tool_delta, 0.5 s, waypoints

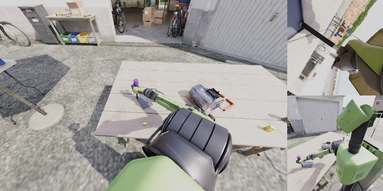R -66 564 600, -24 6 97, -97 8 -24, 0, tips 10 58 120, 19 46 119, 5 46 75, -9 35 64. Base. Head -48 50. Camera 691, 0 77 64, 100 0 0

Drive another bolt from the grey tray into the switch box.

R493501501501500500500t513527483i502489494m500499497r500502497 B500500500 E500500
